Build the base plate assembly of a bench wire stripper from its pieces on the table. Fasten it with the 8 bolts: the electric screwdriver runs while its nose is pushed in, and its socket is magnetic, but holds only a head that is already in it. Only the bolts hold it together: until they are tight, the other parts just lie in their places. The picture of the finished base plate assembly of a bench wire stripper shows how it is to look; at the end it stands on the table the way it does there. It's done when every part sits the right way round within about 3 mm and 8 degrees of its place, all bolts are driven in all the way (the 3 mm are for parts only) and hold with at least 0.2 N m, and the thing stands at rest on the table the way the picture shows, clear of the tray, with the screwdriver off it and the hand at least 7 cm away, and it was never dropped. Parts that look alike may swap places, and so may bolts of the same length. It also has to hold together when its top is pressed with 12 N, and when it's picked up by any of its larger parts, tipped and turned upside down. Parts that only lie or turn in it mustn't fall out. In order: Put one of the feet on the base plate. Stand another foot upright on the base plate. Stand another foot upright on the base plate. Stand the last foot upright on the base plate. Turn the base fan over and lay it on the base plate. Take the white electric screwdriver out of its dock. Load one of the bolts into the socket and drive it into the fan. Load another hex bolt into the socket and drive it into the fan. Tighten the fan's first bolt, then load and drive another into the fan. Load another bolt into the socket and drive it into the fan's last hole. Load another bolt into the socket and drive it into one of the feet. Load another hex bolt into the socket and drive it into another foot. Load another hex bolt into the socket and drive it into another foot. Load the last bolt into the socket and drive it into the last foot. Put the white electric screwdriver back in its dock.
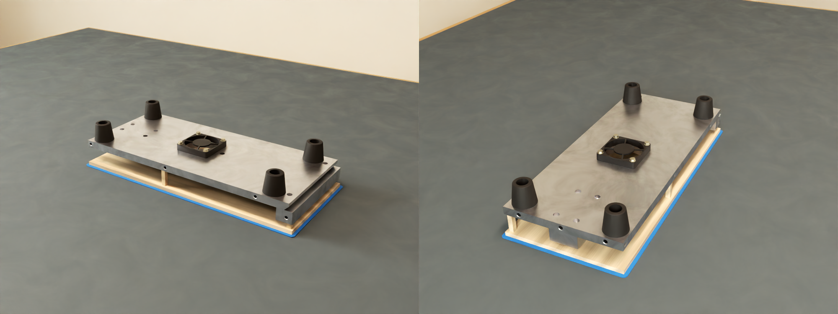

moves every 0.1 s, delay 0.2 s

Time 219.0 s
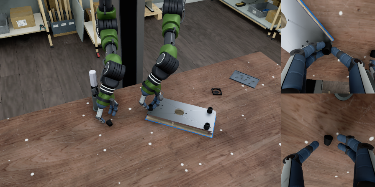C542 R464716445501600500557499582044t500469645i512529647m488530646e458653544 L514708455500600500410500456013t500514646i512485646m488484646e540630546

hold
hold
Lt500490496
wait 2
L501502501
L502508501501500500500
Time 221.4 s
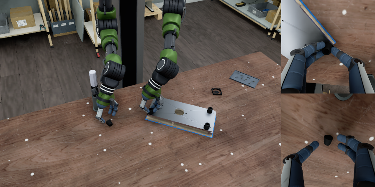C542 R464716445501600500557499582044t500469645i512529647m488530646e458653544 L515714455501600503410502456013t500514645i512485646m488484646e540626542

hold
hold
hold
hold
hold
hold
hold
hold
hold
hold
hold
hold
hold
hold
hold
hold
hold
hold
hold
hold
hold
hold
hold
hold
hold
hold
Lm500509497
hold
hold
Li500508497
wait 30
Lt500492497i500506498m500508497
Lt500497499i500503499m500503499
Lt500501500i500499500m500499500
Lt500502500i500498500m500498500
Lt500503500i500497500m500497500
Lt500504500i500496500m500496500
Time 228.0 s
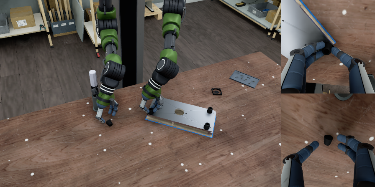C542 R464716445501600500557499582044t500469645i512529647m488530646e458653544 L515714455501600503410502456016t500516646i512483646m488482646e540626542

Lt500511500i500489500m500489500
Lt500513500i500488500m500489500
Li500491500m500492500
hold
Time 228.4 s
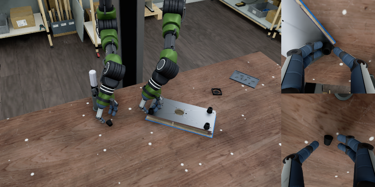C542 R464716445501600501557499582044t500469645i512529647m488530646e458653544 L515714455501600503410502456035t500526646i512474646m488473647e540626542

hold
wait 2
L500491501
L500481501
L504474504
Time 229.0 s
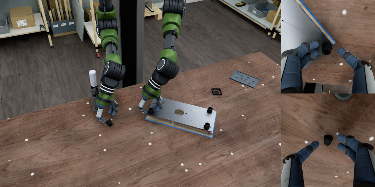C542 R464716445501600500557499582044t500469645i512529647m488530646e458653544 L514714455501600503410502456044t500531646i512470646m488470647e540626542

L510471507
L525475515500501500500
L540480523
L552485528500502500500
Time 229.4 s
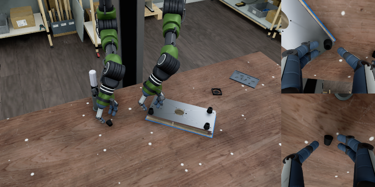C542 R464716445501600501557499582044t500469645i512529647m488530646e458653544 L516706456501600502410502456044t500531646i512470646m488470647e542632548

L557487530
L559488531500502500500
L560489532500502500500
L561490532500502500500
